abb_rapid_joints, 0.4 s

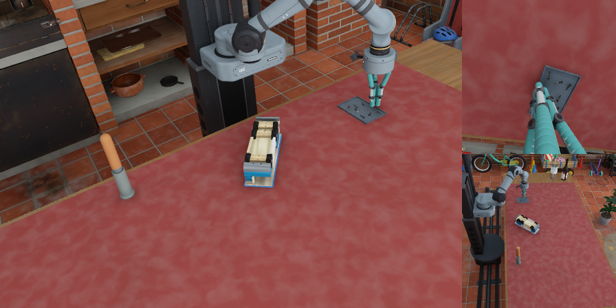R joints 4 -56 48 87 -14 53 -24, 480 327 26, 0 0 -100, 88 -47 0, 6. Torso joints 676. Base. Camera 1436 -639 906, -72 29 -63, 46 88 -13
MoveAbsJ [4.4,-56.4,48.0,86.6,-13.8,52.7,-23.8], vmax, fine, tool0;
g_MoveTo 5.7;
Set_torso [676.2];
Set_base [0.0,0.0,0.0];

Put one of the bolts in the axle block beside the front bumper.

MoveAbsJ [4.8,-56.6,46.3,87.5,-14.1,53.6,-24.3], vmax, fine, tool0;
g_MoveTo 0.0;
